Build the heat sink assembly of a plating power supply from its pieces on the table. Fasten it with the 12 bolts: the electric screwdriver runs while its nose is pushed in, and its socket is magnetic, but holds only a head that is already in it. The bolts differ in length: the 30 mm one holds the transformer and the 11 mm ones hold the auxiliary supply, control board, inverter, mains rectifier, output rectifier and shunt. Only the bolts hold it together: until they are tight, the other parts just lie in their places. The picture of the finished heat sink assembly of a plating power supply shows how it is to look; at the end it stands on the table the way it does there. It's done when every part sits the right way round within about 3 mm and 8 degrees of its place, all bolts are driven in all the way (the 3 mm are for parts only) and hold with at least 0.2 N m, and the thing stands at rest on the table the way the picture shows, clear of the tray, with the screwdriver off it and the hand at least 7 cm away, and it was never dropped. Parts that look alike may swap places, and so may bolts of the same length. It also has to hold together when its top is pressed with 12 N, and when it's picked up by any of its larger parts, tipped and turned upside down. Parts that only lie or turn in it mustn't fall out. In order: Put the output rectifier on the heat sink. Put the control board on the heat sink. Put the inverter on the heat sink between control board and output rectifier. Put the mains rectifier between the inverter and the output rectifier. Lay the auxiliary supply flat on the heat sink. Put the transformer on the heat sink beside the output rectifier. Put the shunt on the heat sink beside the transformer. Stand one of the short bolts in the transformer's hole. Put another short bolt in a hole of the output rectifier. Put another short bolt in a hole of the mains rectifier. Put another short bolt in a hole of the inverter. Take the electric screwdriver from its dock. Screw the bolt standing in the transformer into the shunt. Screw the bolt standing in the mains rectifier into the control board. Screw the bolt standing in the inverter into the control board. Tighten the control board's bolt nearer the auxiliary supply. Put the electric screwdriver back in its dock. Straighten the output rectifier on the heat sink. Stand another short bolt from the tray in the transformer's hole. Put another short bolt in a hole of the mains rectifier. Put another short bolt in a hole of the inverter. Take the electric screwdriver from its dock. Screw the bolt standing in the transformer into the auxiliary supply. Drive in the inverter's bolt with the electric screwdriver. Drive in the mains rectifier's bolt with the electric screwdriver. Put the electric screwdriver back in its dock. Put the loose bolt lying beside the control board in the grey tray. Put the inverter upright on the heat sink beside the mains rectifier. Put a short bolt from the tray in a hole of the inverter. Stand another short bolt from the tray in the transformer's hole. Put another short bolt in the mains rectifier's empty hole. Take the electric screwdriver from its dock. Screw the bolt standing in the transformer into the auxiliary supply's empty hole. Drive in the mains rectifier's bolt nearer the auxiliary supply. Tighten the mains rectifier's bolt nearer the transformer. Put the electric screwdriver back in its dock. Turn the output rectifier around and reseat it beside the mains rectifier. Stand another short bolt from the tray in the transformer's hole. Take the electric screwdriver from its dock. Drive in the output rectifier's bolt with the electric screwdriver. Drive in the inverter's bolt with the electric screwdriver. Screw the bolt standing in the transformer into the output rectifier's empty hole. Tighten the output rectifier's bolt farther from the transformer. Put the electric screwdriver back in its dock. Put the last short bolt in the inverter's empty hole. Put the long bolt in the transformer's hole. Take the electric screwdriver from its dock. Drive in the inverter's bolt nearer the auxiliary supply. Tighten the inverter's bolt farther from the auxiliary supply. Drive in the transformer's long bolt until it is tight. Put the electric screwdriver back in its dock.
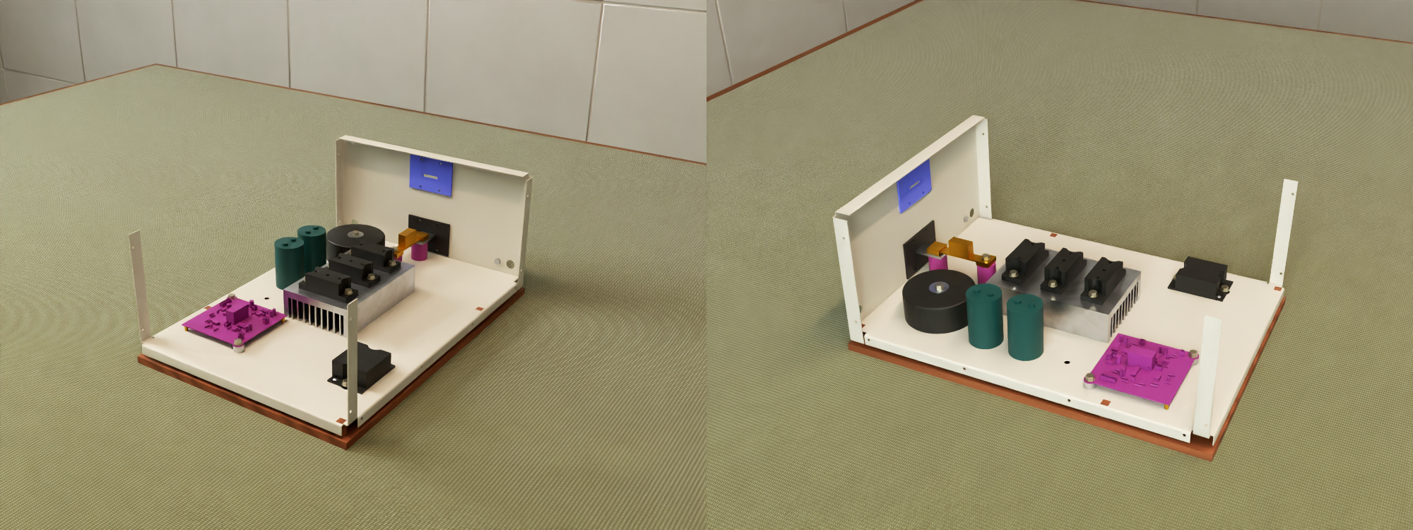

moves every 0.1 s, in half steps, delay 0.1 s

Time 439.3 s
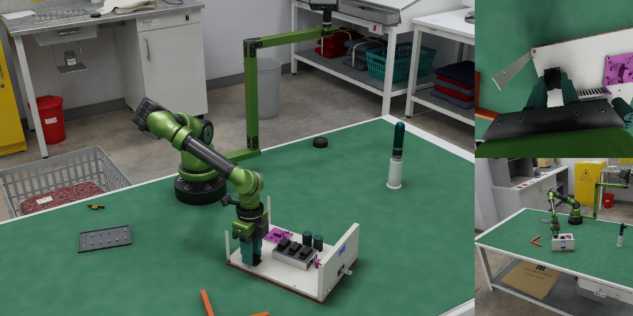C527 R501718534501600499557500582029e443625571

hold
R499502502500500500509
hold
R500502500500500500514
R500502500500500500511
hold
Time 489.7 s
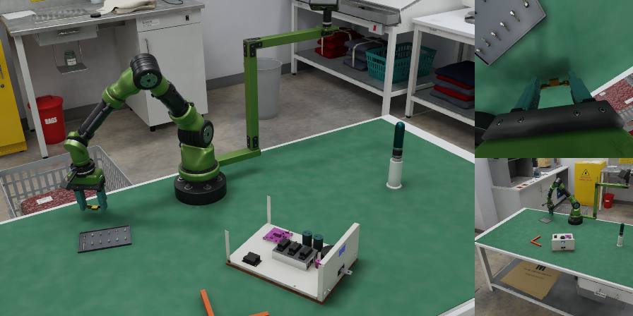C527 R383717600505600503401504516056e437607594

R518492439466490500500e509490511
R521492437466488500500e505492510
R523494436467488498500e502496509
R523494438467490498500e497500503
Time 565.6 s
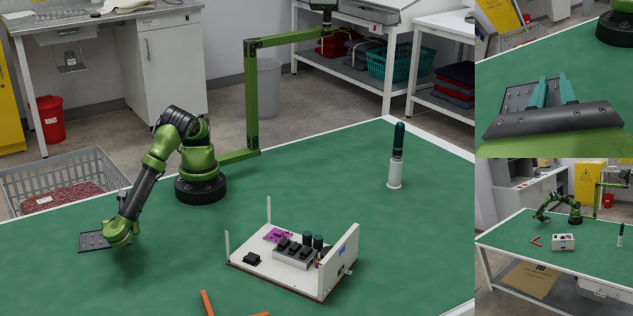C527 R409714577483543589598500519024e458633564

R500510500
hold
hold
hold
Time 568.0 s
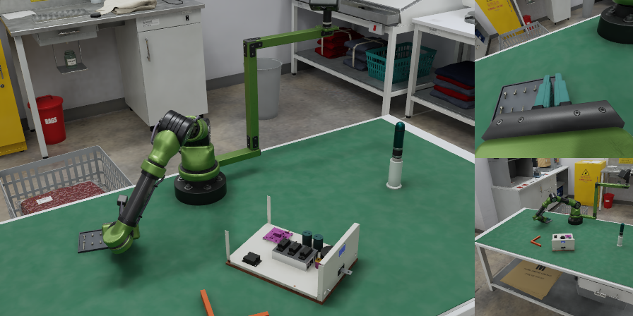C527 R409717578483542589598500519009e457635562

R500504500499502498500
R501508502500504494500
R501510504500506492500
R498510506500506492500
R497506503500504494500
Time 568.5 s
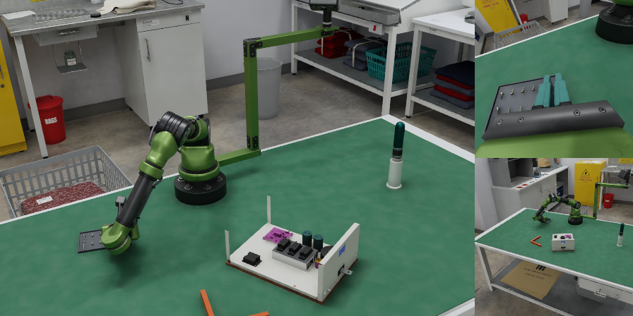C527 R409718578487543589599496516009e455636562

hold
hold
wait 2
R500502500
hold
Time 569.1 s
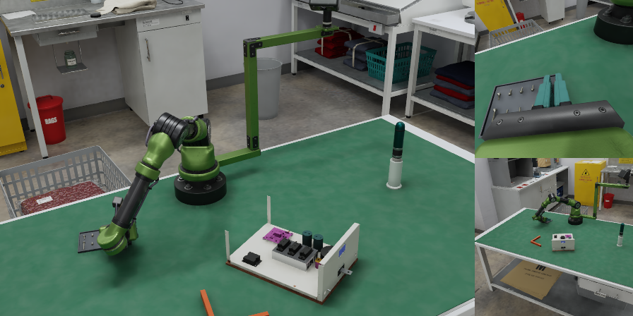C527 R409719578490543590599493515009e454637562

R500502500
R498502499
hold
hold
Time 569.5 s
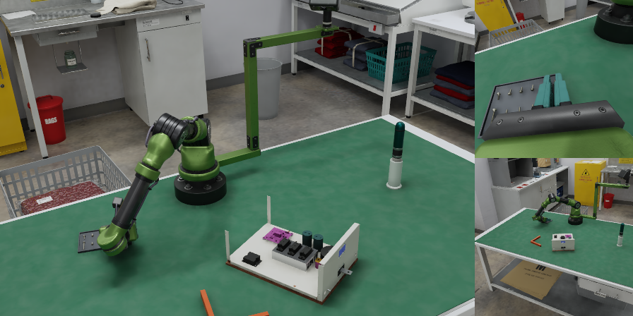C527 R409719578490543590599493514010e453637562

R500500500500500500500
hold
R500500500500500500497
hold
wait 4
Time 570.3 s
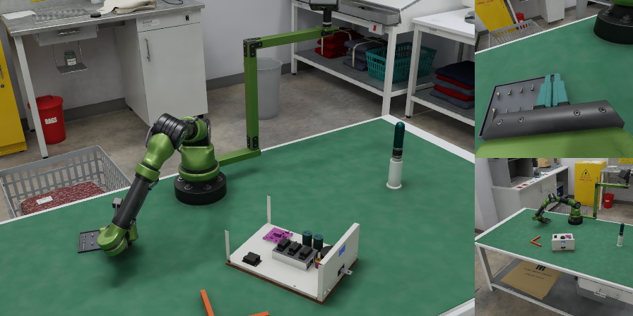C527 R409719578490543590599493514006e453637562

hold
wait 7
R500498500500500500497
R500492500
R500484500
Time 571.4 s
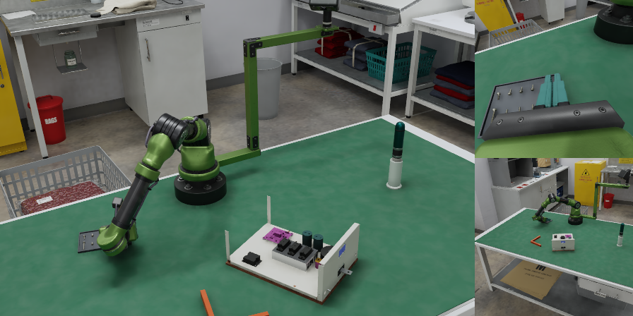C527 R409719578490543590599493514005e453637562

R501480498500500500506
R505476489496502501500
R515472477491504503500
R530466461484508504500
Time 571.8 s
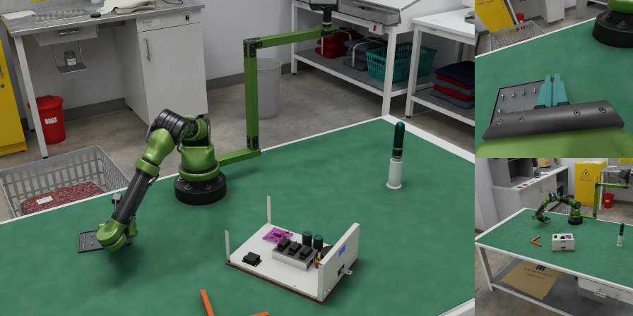C527 R409715578490544589599493514005e454634563

R543460446479510506500
R558458440475512507500
R570460440470514508500
R577464446468514509500
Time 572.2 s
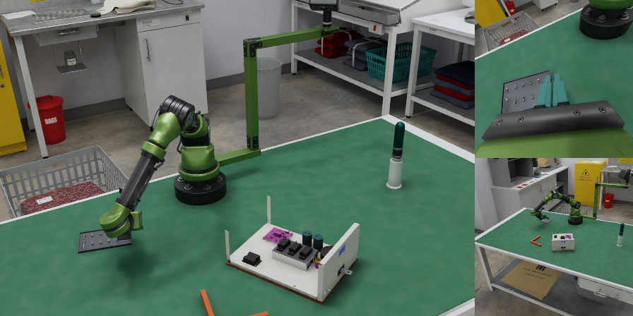C527 R418707567494557582600500508005e459626568

R581468451468516509500
R584474458468516509500
R588482464466514509500
R590490471466514509500
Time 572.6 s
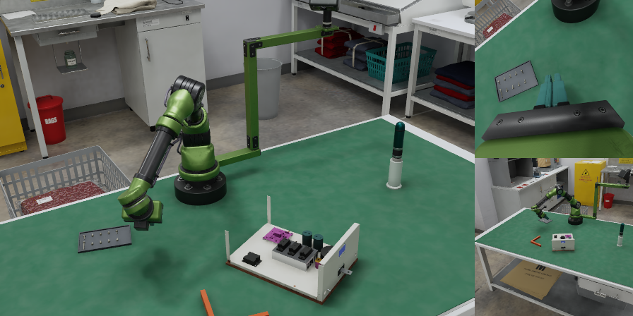C527 R435700557497574567600507496005e466616577

R591496475469516507500
R593500482469516507500
R595502491470514508500
R597504498475512507500
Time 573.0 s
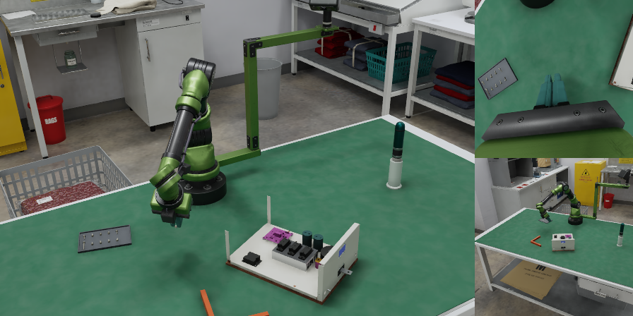C527 R455699551498588547598511483005e473607587

R599504503477510506500
R600502507480508504500
R600500513482508505500
R602500510480510504500
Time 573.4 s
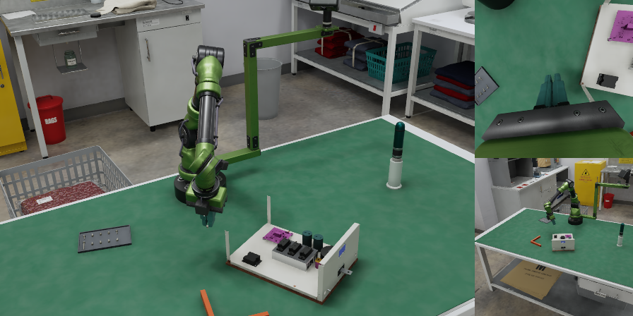C527 R476700552497595531596512474005e479602598

R604502500477510506500
R604504487475512507500
R603504477470514508500e546508522
R600506472469514507500
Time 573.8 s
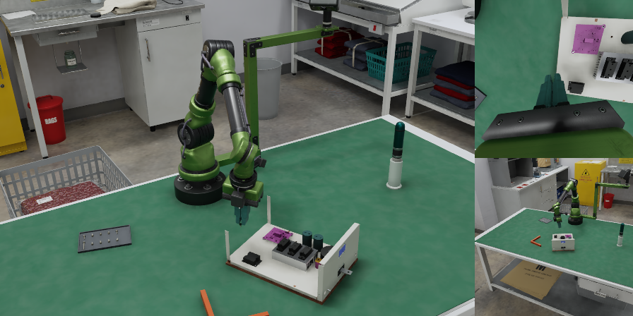C527 R499700552494599516593512465005e485601605

R599508469466514509500
R597510469466516509500
R599510469466516509500
R595510470469514507500
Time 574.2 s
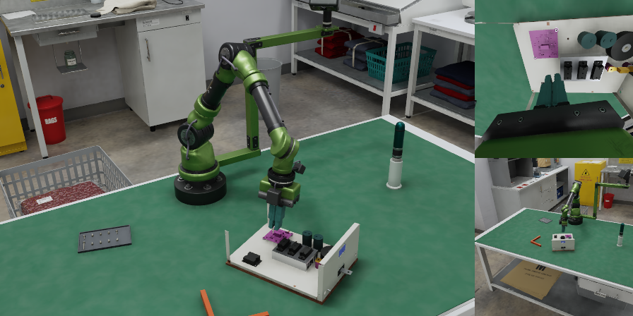C527 R520702546487599493588508453005e497605609

R586510472470512508500
R568516475475510505500
R544524484484506504500
R522526490491504502500
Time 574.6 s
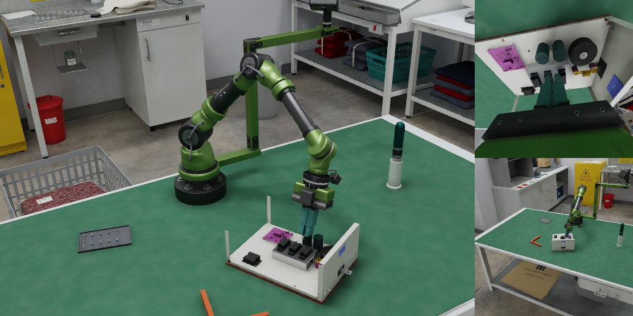C527 R539704540480595474583502444005e511614611

R507522496
R502514499
R500506500
hold
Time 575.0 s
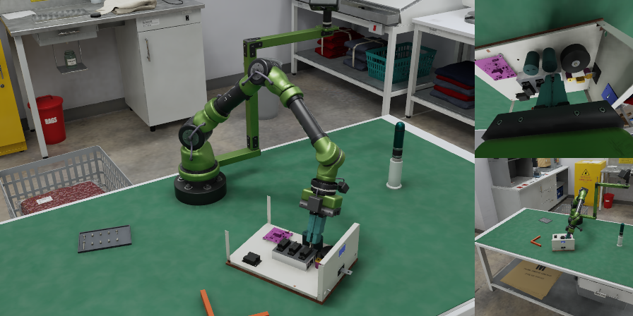C527 R542709539479593471582500442005e515618611

hold
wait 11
R498502499
R496504499
hold
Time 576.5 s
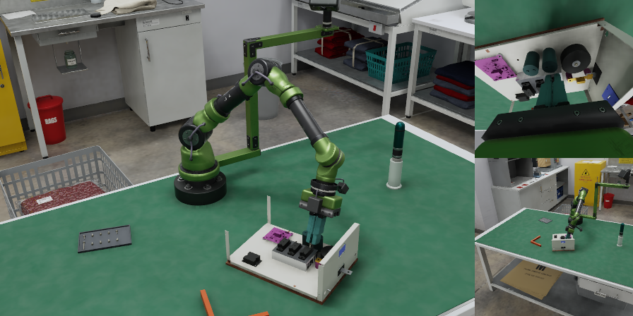C527 R541709538479593471582500442005e515618611

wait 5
R502500501
R501500502
hold
hold
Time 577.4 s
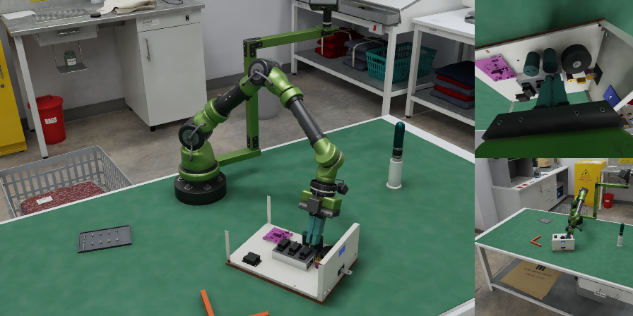C527 R541710539479593471582500442005e515618611

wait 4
R501502498
R501504498
hold
R500502500
R500502500
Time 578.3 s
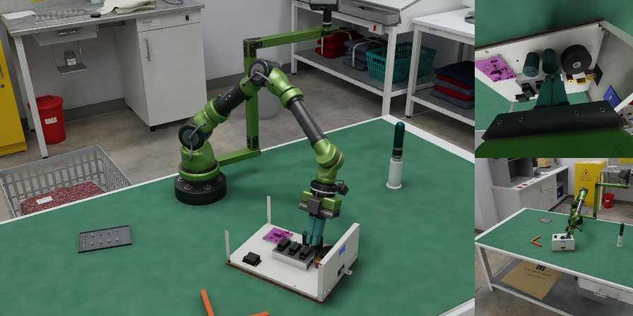C527 R541710538479593471582500442005e516618611

R500502500
R500502500
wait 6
R500502500
hold
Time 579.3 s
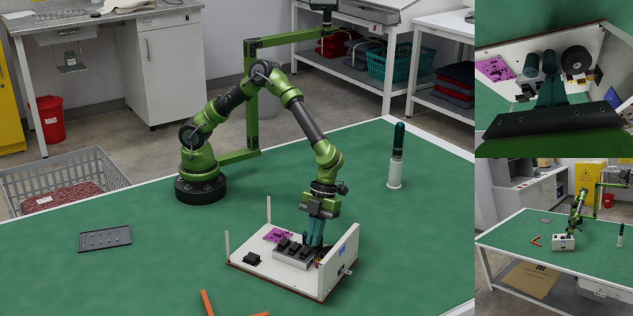C527 R541711539479593471582500442005e516618611

R500502500
R500502500
R500502500
R500502500
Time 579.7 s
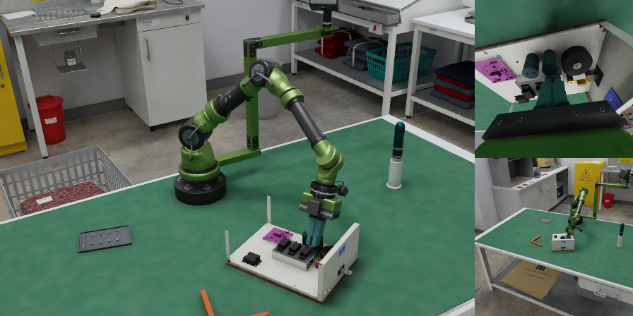C527 R541711538479593471582500442005e516618611

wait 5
R500500500500500500509
hold
R500502500
hold
hold
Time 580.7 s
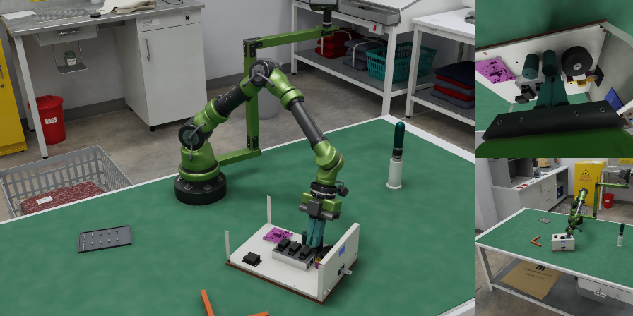C527 R541711538479593471582500442006e516619611

R501500502500500500509
hold
hold
R501500502
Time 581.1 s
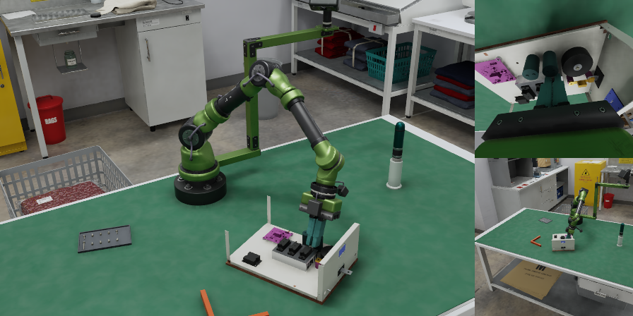C527 R542711539479593471582500442005e516619611

hold
hold
hold
hold
hold
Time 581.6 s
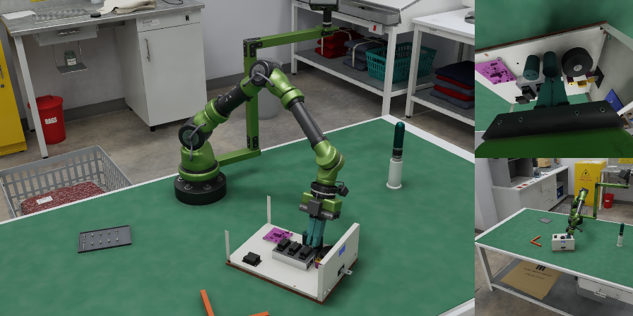C527 R542711539479593471582500442005e516619611

hold
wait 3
R500500500500500500514
R500500500500500500511
hold
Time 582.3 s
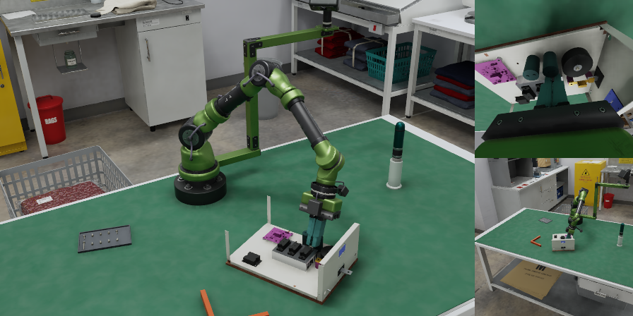C527 R542711539479593471582500442005e516619611

hold
R500496500
R500492500
R500484500
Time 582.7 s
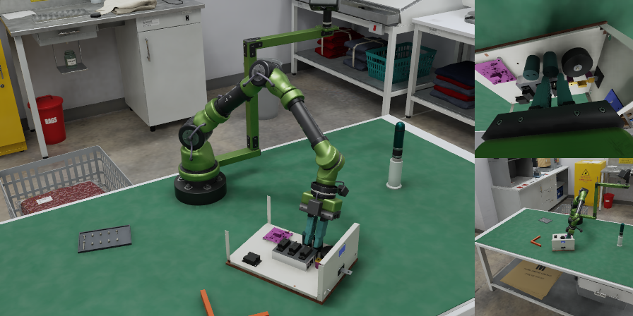C527 R542711539479593471582500442016e516618611

R500478500
R501476498500496500500
R502484499502490501500
R505492497504484501507
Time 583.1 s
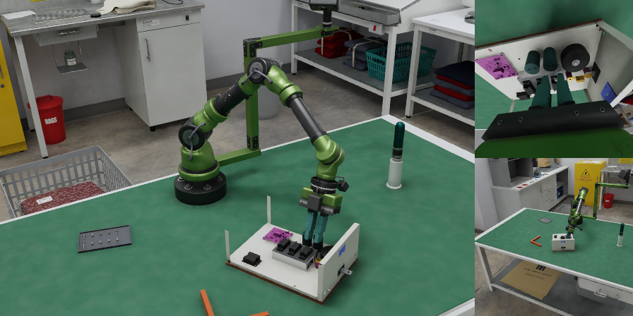C527 R542707539480593471582500443016e514617612

R509498498504474501500
R509500497504468499516
R510502495506464500500
R512502495506464502520
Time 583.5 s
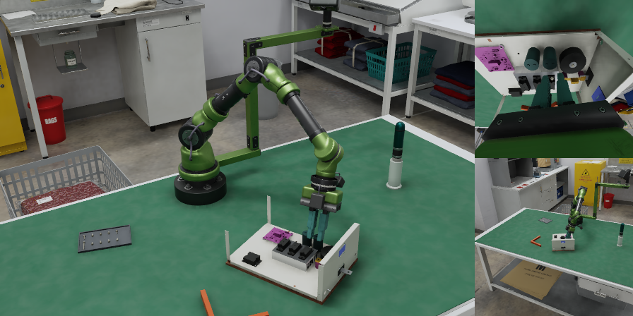C527 R543706539484594470591502459020e512615610

R512502495506464502500
R511502497506462500508
R511502497506462500500
R512502495506464500509
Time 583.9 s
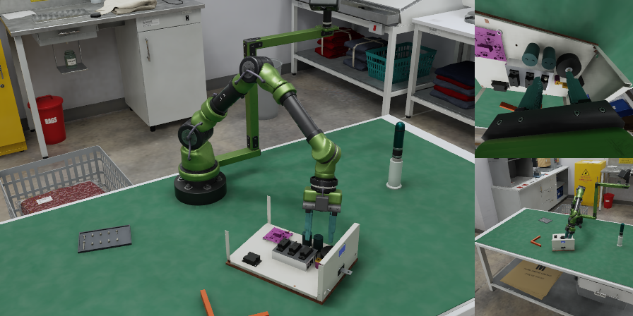C527 R546707537492595471599504485048e509614607

R512502495506464500500
R509502497506462500507
R509502497506462502500
R509502497506464502507
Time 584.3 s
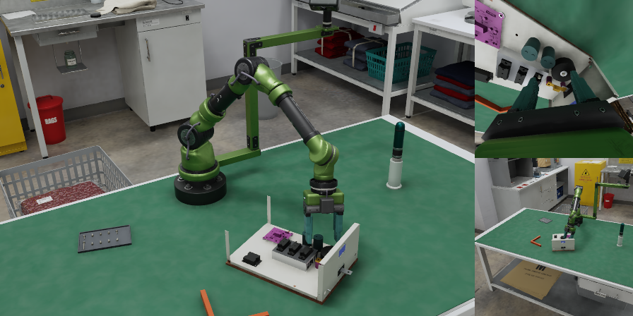C527 R548707537499597474599504513064e506613603

R511504499506464500500
R511502499506464500500
R511502497506464500500
R511504497506462502500
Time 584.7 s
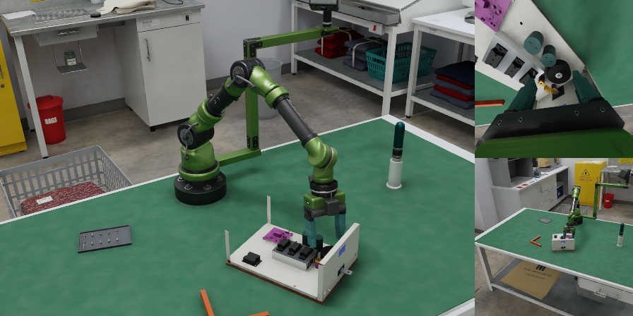C527 R550708536505598479592504540071e503613599

R509504497506462502500
R509502498506464500500
R509502498506468500500
R509500498506472502500
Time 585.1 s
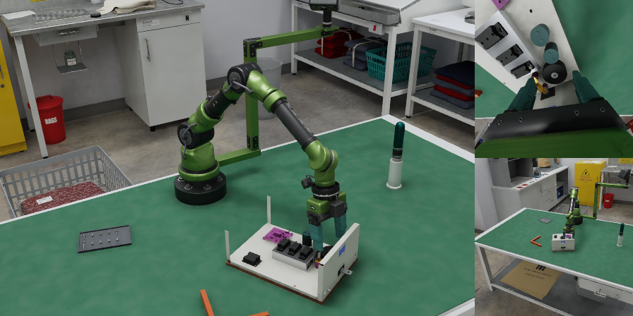C527 R552708535509599486577502563071e501615594

R506500500504480501500
R502500499502490499500
R502502501500496500500
R500500500
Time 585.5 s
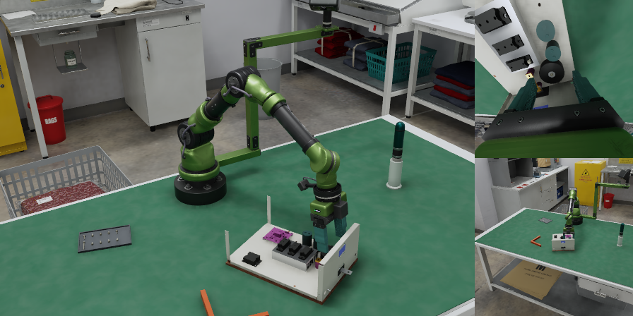C527 R553708535511599490567500574071e500616591

R500500500500500500500
hold
hold
hold
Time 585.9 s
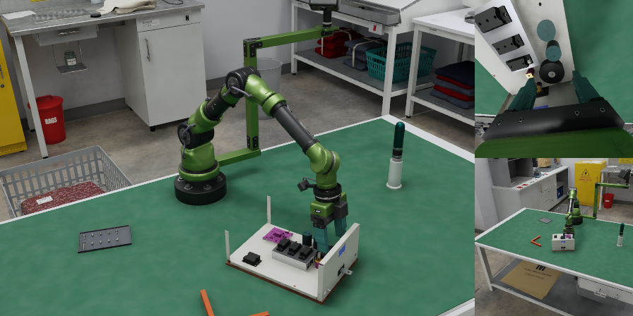C527 R553708535511599490566500575071e500616591

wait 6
R500500500500500500495
hold
R500500500500500500495
hold
hold
R500500500500500500497
hold
hold
hold
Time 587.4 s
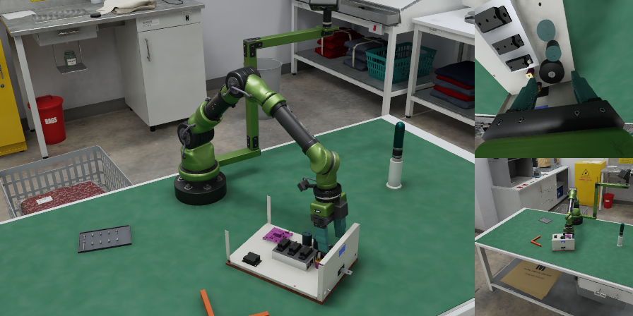C527 R553708535511599490566500575066e500616591

hold
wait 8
R498504499
R496512501
R493524502
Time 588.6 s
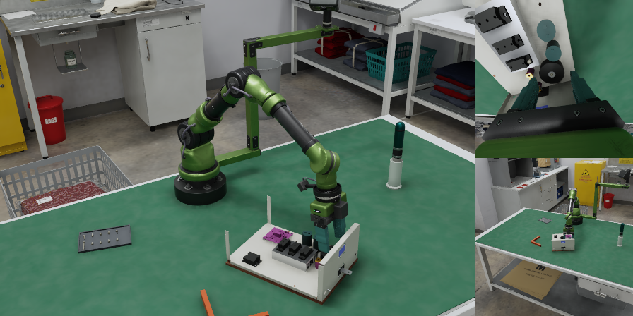C527 R553709535511599490566500575063e500616591

R493532502
R495528503
R498520501
R500510500
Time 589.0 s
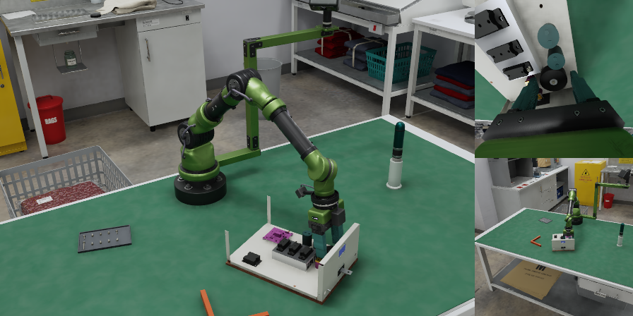C527 R552714535511599490566500575063e501618590

R500504500
hold
hold
hold
R500500500500500500497
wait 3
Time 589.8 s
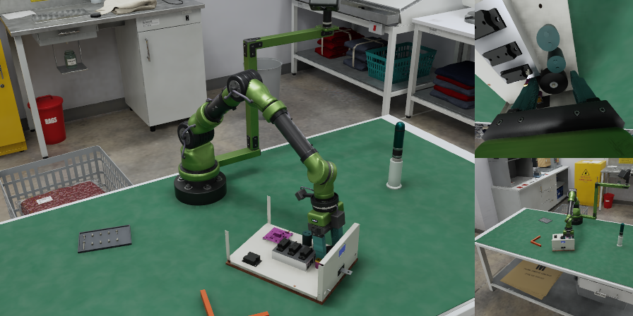C527 R552716535511599490566500575063e501618589

R500500500500500500497
hold
R500500500500500500497
hold
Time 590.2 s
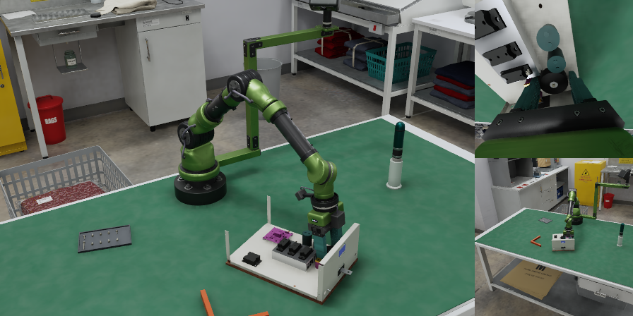C527 R552716535511599490566500575058e501618589

R500500500500500500497
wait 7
R500498500
R500496500
hold
hold
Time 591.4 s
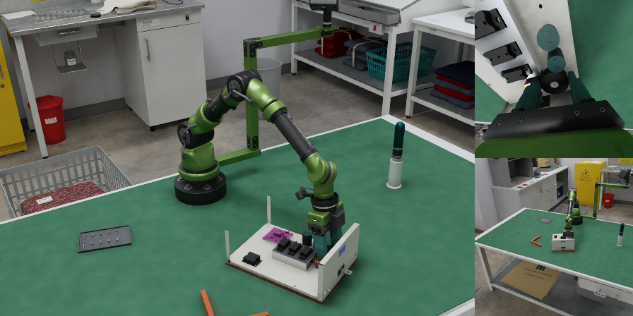C527 R552715535511599490566500575055e501618589

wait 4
R500498500
R501498502
hold
R502498501
hold
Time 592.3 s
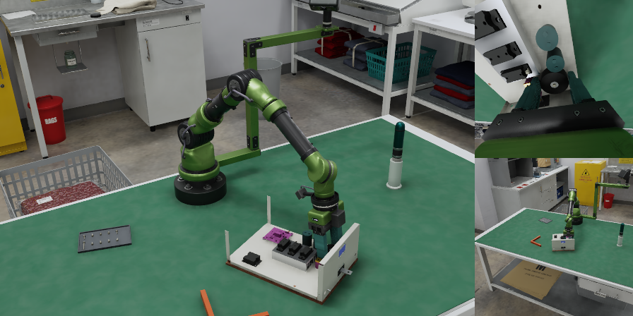C527 R552715536511599490566500575055e501618590

R500500500
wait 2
R500502500
R500504500
R500504500
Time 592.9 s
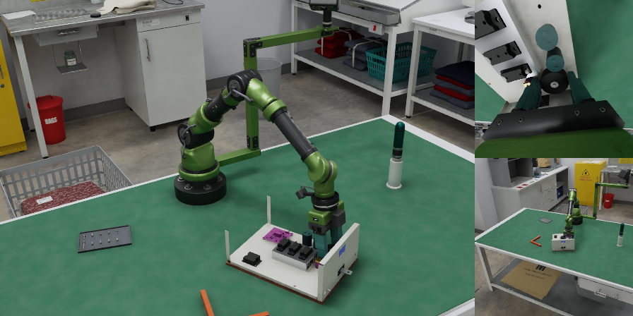C527 R552715536511599490566500575055e501618590

R500504500
R500504500
R500504500
hold
hold
R500502500
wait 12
R499502502500500500496
R499502502500500500509
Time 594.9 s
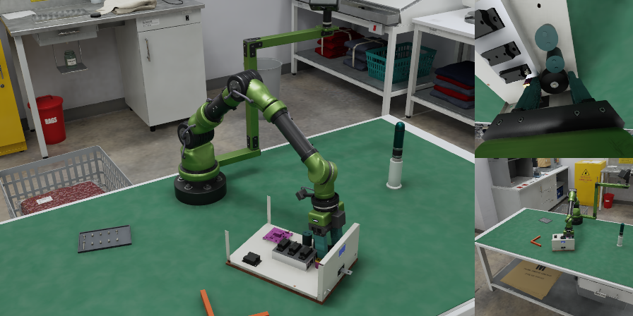C527 R552716536511599490567500575055e501618589

R500502500500500500515
R500502500500500500507
hold
hold
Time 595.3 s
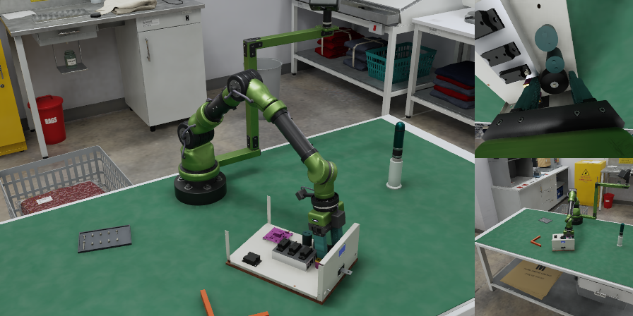C527 R552716536511599490567500575064e501618590

hold
hold
R500496500
R500490500
